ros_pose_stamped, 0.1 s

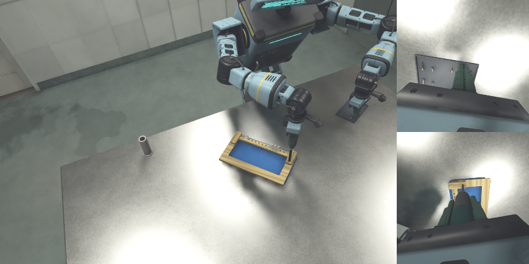R 645 -225 186, 1 0 -100, 75 -67 1, 36. L 533 203 25, 5 2 -100, 39 -92 0, 2. Base. Camera 1320 -746 1197, -65 14 -75, 33 93 -12
right_pose: {position: {x: 0.6455, y: -0.2253, z: 0.1861}, orientation: {x: 0.912, y: 0.409, z: 0.004, w: 0.002}}
right_gripper: {position: 0.0361}
left_pose: {position: {x: 0.5335, y: 0.2027, z: 0.0253}, orientation: {x: -0.980, y: -0.197, z: -0.025, w: 0.004}}
left_gripper: {position: 0.0018}
base: {forward: 0.0000, left: 0.0000, turn_left: 0.000}

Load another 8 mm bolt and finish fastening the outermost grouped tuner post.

right_pose: {position: {x: 0.6456, y: -0.2251, z: 0.1920}, orientation: {x: 0.910, y: 0.415, z: 0.008, w: -0.001}}
right_gripper: {position: 0.0000}
left_pose: {position: {x: 0.5317, y: 0.1904, z: 0.0466}, orientation: {x: -0.977, y: -0.213, z: -0.008, w: -0.016}}
left_gripper: {position: 0.0000}
base: {forward: -0.0001, left: -0.0002, turn_left: 0.000}
